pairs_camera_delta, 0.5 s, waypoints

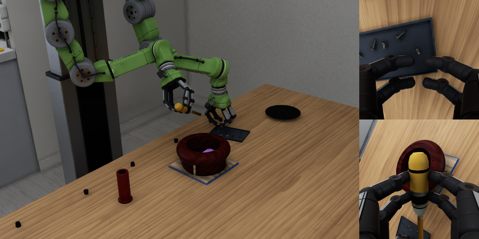R 11 -47 1698, 34 87 -35, -81 46 36, 21, tips 18 -19 145, 18 19 145, -18 19 145, -18 -19 145. L 171 20 1912, 9 87 49, -76 -25 60, 11, tips 18 14 130, 18 -14 131, -18 -13 131, -18 13 130. Base. Camera 883, -4 -90 -43

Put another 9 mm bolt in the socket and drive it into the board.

R: position x=-46 y=+47 z=+54 rotation rx=+27.0 ry=+19.5 rz=+4.7 grip=-15 thumb thumb_x=+0 thumb_y=+28 thumb_z=-14 index index_x=-1 index_y=-39 index_z=-23 middle middle_x=-1 middle_y=-41 middle_z=-25 ring ring_x=-1 ring_y=+38 ring_z=-21 | L: thumb thumb_x=+0 thumb_y=+0 thumb_z=+0 index index_x=+0 index_y=+0 index_z=+0 middle middle_x=+0 middle_y=+0 middle_z=+0 ring ring_x=+0 ring_y=+0 ring_z=+0 | base forward=+0 left=+0 turn_left=+0.0
